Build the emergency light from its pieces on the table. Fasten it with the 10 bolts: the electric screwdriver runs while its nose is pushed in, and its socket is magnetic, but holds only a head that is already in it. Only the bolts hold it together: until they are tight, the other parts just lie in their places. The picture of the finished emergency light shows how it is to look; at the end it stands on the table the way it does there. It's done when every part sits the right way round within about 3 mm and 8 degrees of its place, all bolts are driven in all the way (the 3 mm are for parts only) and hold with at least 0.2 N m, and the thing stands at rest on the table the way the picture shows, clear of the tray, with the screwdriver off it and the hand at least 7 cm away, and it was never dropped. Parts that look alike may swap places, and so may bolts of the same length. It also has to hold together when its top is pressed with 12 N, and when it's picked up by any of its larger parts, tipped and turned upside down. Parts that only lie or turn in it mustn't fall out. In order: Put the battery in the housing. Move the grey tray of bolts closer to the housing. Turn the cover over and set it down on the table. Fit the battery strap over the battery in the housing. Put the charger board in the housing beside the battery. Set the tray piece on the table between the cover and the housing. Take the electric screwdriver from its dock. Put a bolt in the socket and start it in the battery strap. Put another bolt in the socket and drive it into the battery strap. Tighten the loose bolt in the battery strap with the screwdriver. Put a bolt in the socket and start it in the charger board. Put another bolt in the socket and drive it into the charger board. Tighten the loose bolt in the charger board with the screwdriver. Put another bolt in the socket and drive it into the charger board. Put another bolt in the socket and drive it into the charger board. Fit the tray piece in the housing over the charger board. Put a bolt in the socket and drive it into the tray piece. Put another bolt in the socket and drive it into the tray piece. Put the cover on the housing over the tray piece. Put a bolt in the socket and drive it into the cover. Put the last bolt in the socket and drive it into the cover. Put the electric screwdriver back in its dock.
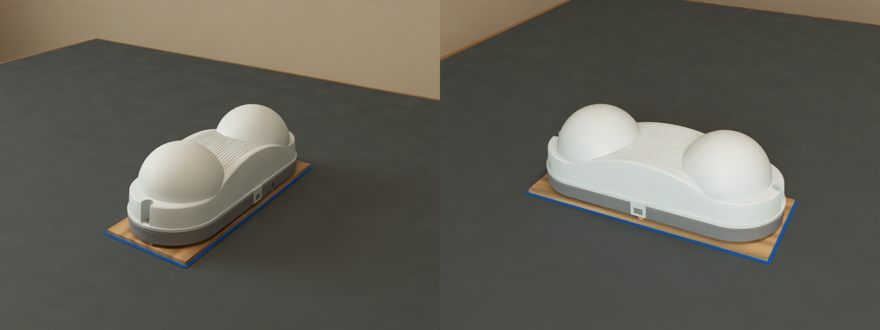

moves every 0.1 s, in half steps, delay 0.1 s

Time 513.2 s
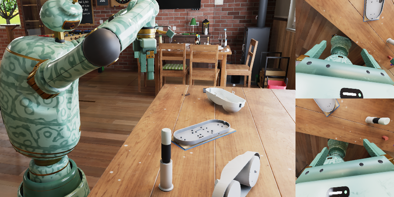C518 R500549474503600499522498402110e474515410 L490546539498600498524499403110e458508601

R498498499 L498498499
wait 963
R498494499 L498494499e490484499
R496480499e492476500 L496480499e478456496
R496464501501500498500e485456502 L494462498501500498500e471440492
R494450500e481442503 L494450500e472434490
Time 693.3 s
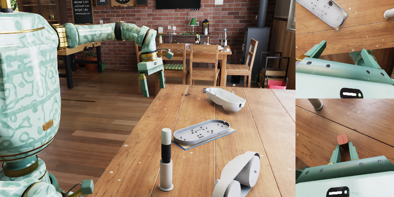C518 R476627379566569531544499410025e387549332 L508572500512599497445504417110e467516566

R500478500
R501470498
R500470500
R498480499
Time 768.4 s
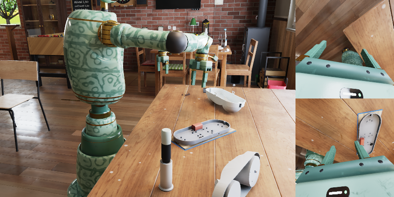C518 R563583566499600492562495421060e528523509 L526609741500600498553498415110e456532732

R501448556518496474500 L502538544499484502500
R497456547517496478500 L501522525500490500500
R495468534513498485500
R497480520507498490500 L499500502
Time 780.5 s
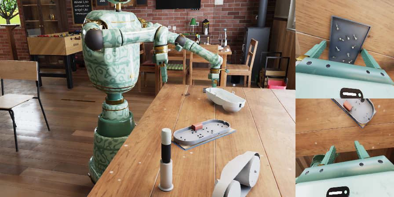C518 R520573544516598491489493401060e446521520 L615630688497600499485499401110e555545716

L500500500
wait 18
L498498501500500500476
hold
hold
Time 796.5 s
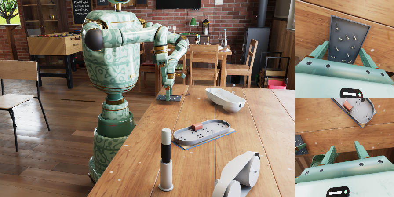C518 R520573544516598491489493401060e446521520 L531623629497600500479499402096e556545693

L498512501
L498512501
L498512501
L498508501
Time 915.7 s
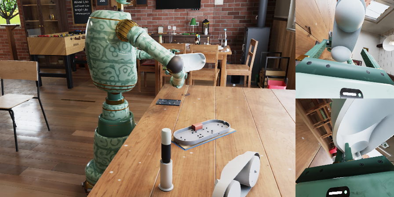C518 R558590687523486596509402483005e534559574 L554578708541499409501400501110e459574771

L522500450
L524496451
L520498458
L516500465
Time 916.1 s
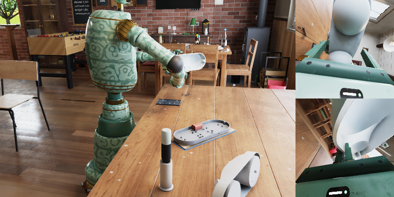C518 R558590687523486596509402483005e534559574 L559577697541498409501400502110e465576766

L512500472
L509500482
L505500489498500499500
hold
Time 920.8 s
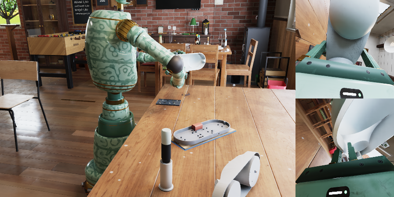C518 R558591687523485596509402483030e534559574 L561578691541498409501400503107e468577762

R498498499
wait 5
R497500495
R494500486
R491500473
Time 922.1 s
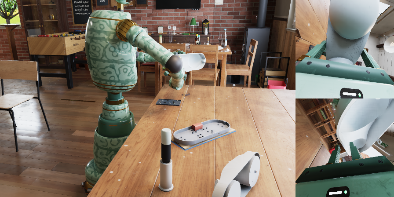C518 R555591679523486596509402483031e531557567 L561578691541498409501400503107e468577763

R486504454
R492502477
hold
hold
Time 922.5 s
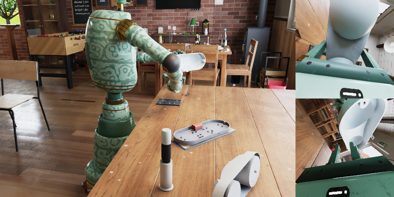C518 R552592669523486596509402483031e528555561 L561578691541498409501400503107e468577763

R500498500 L500498500
hold
hold
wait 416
R501498498499502502500
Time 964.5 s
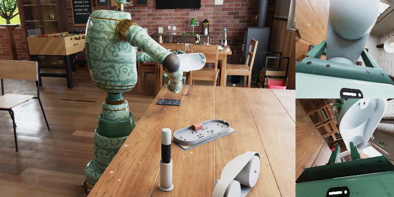C518 R553592669523485596509402483031e528555561 L561578691541498409501400503107e468577762

R501498496498504506500
R504496493497508510500
R511492491498512516500 L499498502502500501500
R514490487497516520500 L500498508507500504500
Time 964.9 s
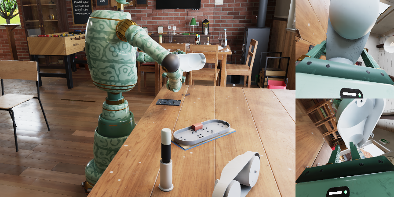C518 R554592668528488595514402484031e527554559 L561578691541498409501400503107e468577762

R514490485496518522500 L498500516513498506500
R514490485496520522500 L497502524518498509500
R514490485494520523500 L499502533523498513500
R514490485494518523500 L499502539529498514500
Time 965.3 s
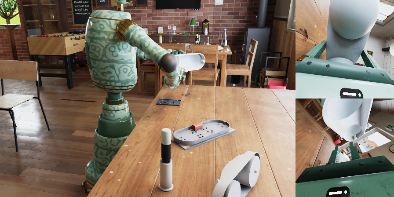C518 R557590665542497591528405484031e524553555 L561578695542510410507401492107e468572768

R515492483495518524500e497484487 L499504541529498514500
R513492483495520524500 L497504541529498514500
R513492483495520524500 L497502541529498514500
R513490483496518522500 L497502539529498514500
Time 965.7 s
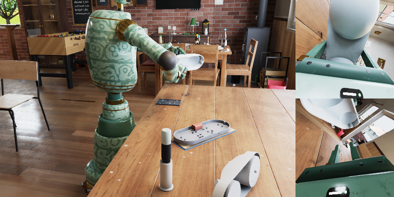C518 R560588662554509584542411482031e523550552 L561579704541534415518406471107e471560778

R514490481495518524500 L497504539529498514500
R514492481495518524500 L499504541529498514500
R513490483494520523500 L500502544531498517500
R513490483494520523500 L498502543531496517500
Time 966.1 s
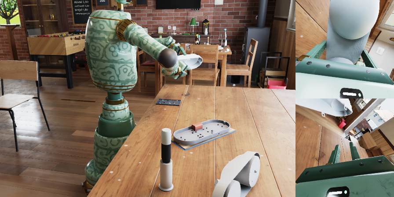C518 R564586657563523574555420478031e524546550 L561580714536559428530420449107e474547783

R513492483495518524500 L496502543529496514500
R511492482495518524500 L497502541529498514500
R509492482495520524500 L499502541529498516500
R509494482494520523500 L499502539529498516500
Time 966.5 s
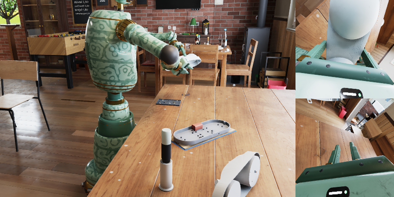C518 R566585654567536565564428473031e525543550 L560581722531575442539434436107e477540785

R511492482494518523500 L499504539529498516500
R511490482495518524500 L499504539529498516500
R511490482495520524500e518476509 L499502539529498516500
R509492484494520523500 L497500539529498516500
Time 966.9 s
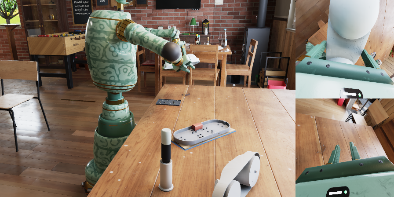C518 R569583650568550554572439466031e527539550 L560582731521589460547455424107e482534783

R509492484494518523500 L499502539528496518500
R509492482495518524500 L499502539528496518500
R508492479495520524500 L500500537527498516500
R507490481495520524500 L499502539527498516500
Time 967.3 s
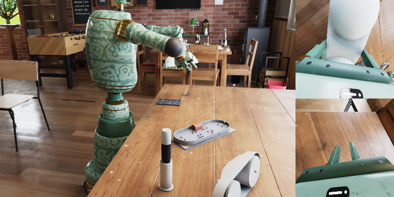C518 R571582646565563542576451458031e530535552 L560583740509598480554478419107e488528780

R507488483494518523500 L498508545525498515500
R507490483494518523500 L498518551520498512500
R507490483495518524500 L497534562512500508500
R507490483495520524500 L498548572507500504500
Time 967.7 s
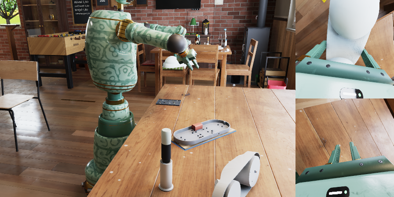C518 R572580642558575531577462449031e533531554 L560586750500600496556497417107e492525777

R505490483494520523500 L499554579
R505488483494518523500 L498554581
R505488481495518524500 L496554582
R505488481495518524500 L496554580
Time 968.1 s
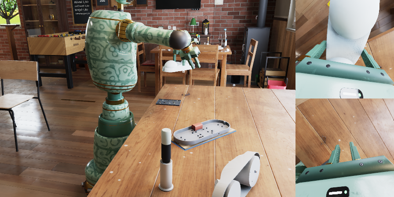C518 R574577638546587520574475438031e536525557 L560600769498600498556499417107e489532778

R505488483494520523500 L497552576
R506488485494518523500 L500544566
R507490483495518526500 L499532549
R505488483495518524500 L498518529
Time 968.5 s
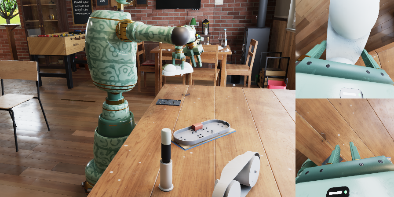C518 R575575635533594512569484430031e538522559 L560609783498600498556499417107e489537777

R504488485494518521500
R504490487495516517500
R503492490496512513500 L500498500
R500494494498506508500
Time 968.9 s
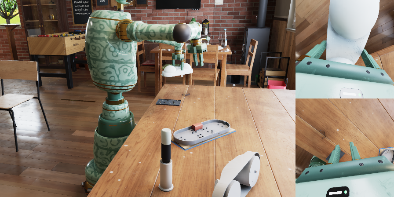C518 R576573632520598505562492422031e540519562 L560611785499600498556499417107e489538776

R499498498499502504500
hold
hold
hold
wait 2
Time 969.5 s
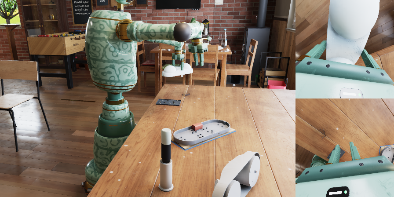C518 R576573631517598504561493421031e540518563 L560611785499600498556499417107e489538776

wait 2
B500500498
B500502491
B500504480
B501505468
B501507457
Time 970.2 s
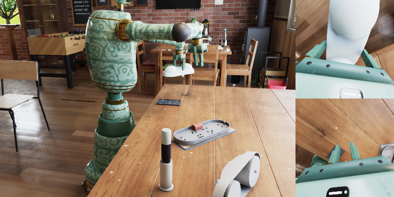C518 R575573628517598504559493419031e537518561 L563611782499600498554499416107e493538776

B501509447
B502510439
B502512431
B502513426
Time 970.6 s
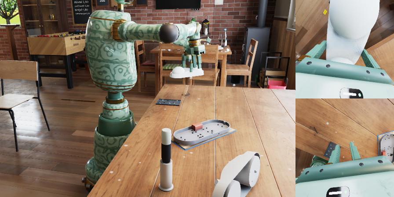C518 R569573612518598501546493411031e521518551 L580611766498600498540499409107e510538770

B502513423
R498498499 B502513422
B502513420
B502513422
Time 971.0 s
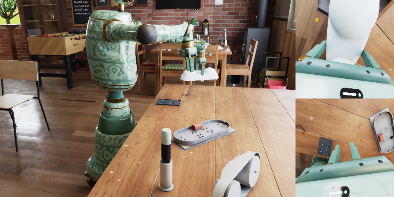C518 R555573589518598497524493403031e495518541 L601611737498600499519499402107e533538757

B502513426
B502512432
B502510439
B501509447
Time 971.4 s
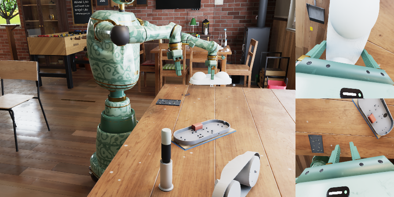C518 R537573571516598493502493400031e467518537 L614611705498600499496499400107e553538740

B501508456
B501506467
B500503478
B500501490
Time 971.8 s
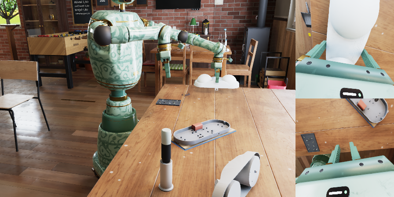C518 R524573563515598491489493401031e450518538 L619611684498600500483499401107e562538727

hold
hold
hold
hold
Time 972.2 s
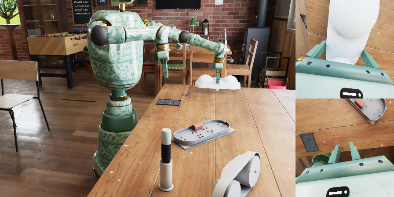C518 R522573561515598491487493401031e448518538 L619611681498600500481499402107e563538725

hold
hold
hold
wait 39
L499502502
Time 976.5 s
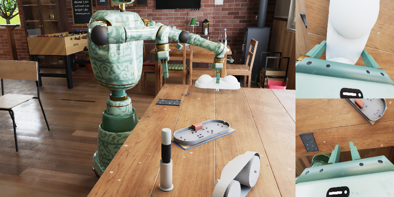C518 R522573561515598491487493401031e448518538 L619611682498600500481499402107e563538725

L499506504
L496510505498500499500
L498512508
L497516510498500499500
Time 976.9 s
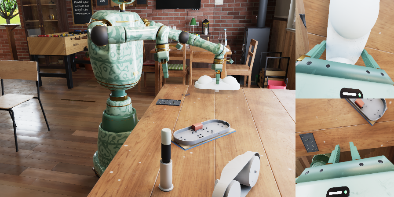C518 R522573561515598491487493401031e448518538 L619613682498600499481499402107e563539726

L499518510498498499500
L500514508498498499500
L500506506
L499500504498500499500
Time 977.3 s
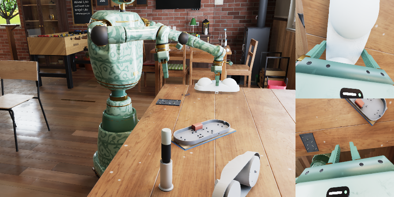C518 R522573561515598491487493401031e448518538 L619616684498600498482497402107e562541727

hold
hold
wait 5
L500500500
L499502502
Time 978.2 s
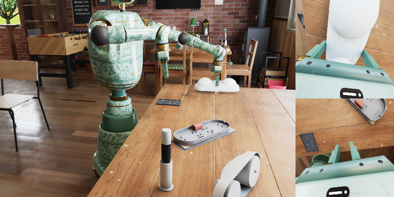C518 R522573561515598491487493401031e448518538 L619616684498600497482497402107e562541728

L498504501
L498504501
L498506499
L500506500
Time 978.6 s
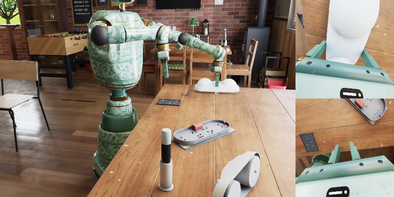C518 R522573561515598491487493401031e448518538 L619617684498600497482497402107e562542727

L500498500500500500500
hold
hold
hold
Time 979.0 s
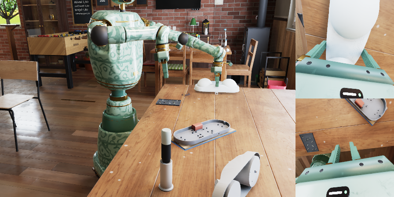C518 R522573561515598491487493401031e448518538 L619618684498600498482497402107e562542727

hold
hold
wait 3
L498498499500500500514
hold
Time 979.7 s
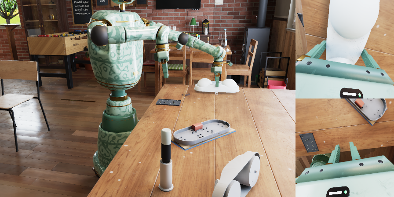C518 R522573561515598491487493401031e448518538 L619618684498600498482497402107e562542727

hold
L499500502
hold
hold
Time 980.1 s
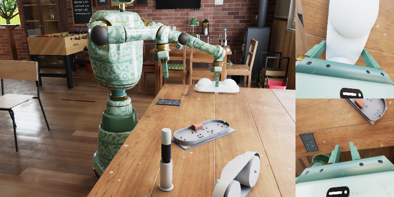C518 R522573561515598491487493401031e448518538 L619617684498600498482497402110e562542727

L500496500
L500492500
L500484500
L498474499
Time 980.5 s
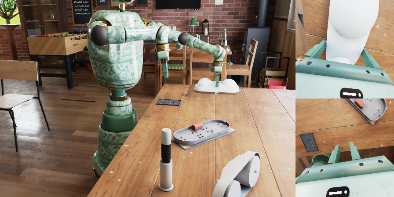C518 R522573561515598491487493401031e448518538 L619617684498600498482497402110e562541727

L498464499
L498452499
L499444502
L499448502499500502500
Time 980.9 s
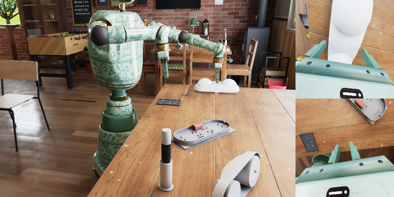C518 R522573561515598491487493401031e448518538 L619610684498600498482497402110e563538730

L499460502
L499478502
hold
hold
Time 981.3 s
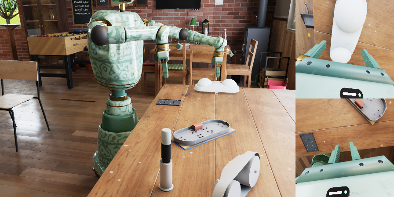C518 R522573561515598491487493401031e448518538 L619601685498600497482497402110e564534732

hold
hold
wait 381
R499502502502502501500 L494494498501504498500
R499506502503506503500 L485488496501508498500
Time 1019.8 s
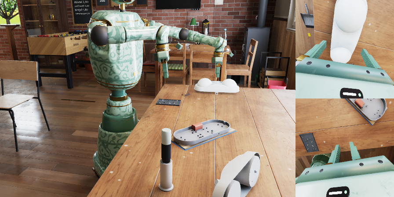C518 R522573561515598491487493401031e448518538 L619601685498600497482497402110e564534732

R498514506507514504500 L471478492499514498500
R500522508512522508500 L456464488499522496500
R499528512516526511500 L445454482500530494500
R501530513516530511500 L441452481500532494500
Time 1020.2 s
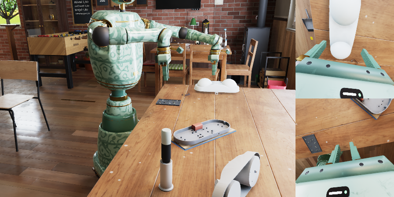C518 R522578563508600498473500404031e451520539 L610594682501600497466498406110e563531740

R501532513516530511500 L441450479500532494500
R501532513518530511500 L440448477500534494500
R501530513518532511500 L439448474500534494500
R501530511518530511500 L439450474500534494500
